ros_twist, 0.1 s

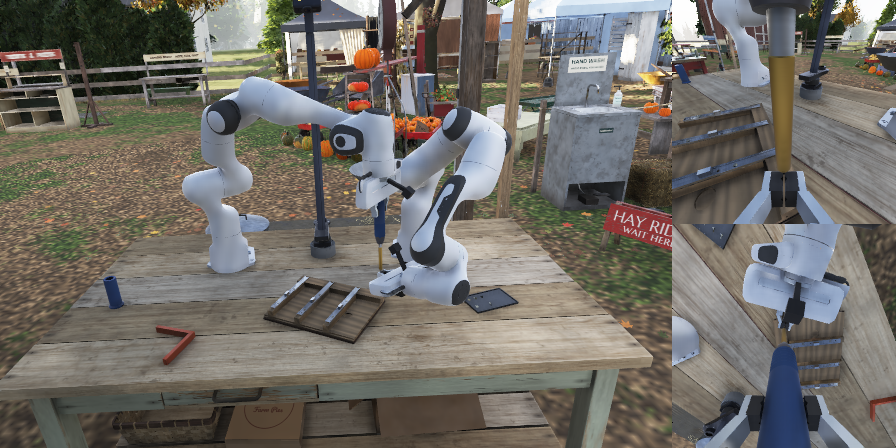R 417 188 332, 0 1 -100, 82 -58 0, 32. L 425 197 124, -75 -63 -18, -64 76 0, 2. Camera 1645 69 798, -93 -1 -38, 1 100 -5

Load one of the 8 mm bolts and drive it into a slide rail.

right_twist: {linear: {x: 0.001, y: 0.000, z: -0.011}, angular: {x: 0.00, y: 0.00, z: 0.00}}
right_gripper: {position: 0.000}
left_twist: {linear: {x: 0.000, y: 0.000, z: 0.000}, angular: {x: 0.00, y: 0.00, z: 0.00}}
left_gripper: {position: 0.000}
